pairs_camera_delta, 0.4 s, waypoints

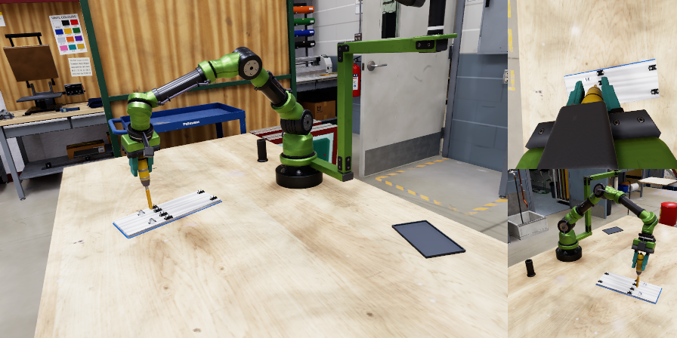R -337 0 1040, -19 75 63, 77 -28 57, 34. Camera 473, -8 -94 -33

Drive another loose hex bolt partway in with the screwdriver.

position x=-3 y=+1 z=-4 rotation rx=-0.1 ry=-0.8 rz=+0.0 grip=-34
